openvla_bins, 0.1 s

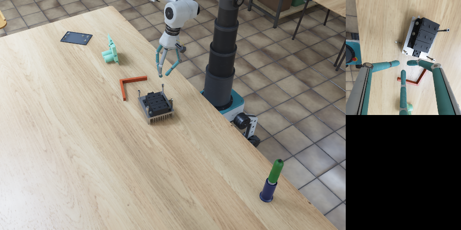R -45 -183 1583, -20 73 65, -97 -4 -25, 23, tips 0 -19 200, 15 9 200, -16 9 199. Base. Camera 1141, 1 -69 -72

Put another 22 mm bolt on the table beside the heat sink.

114 119 135 125 143 139 34 128 128 128 128 128 128 128 128 128 128 128 128
